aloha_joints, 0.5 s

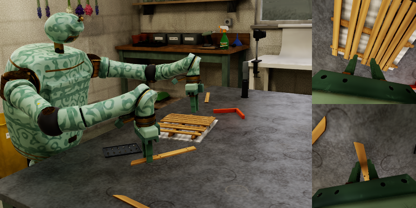R joints 90 30 -63 72 118 -125 37, 642 -212 833, 0 7 -100, -71 70 5, 21. L joints 90 38 -57 75 117 -127 -100, 647 281 863, 8 -7 -99, -7 99 -7, 38. Torso joints 177. Base. Camera 1126 -1182 1314, -40 88 -26, 91 41 -4
[1.568, 0.657, -0.996, 1.313, 2.038, -2.220, -1.739, 0.34, 1.579, 0.517, -1.103, 1.256, 2.055, -2.188, 0.639, 0.19, 0.177, 0.000, 0.000, 0.000]

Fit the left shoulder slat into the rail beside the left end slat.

[1.430, 0.811, -0.880, 1.543, 2.258, -1.872, -1.301, 0.38, 1.612, 0.640, -1.069, 1.438, 2.292, -1.913, 1.275, 0.15, 0.177, 0.000, 0.000, 0.000]
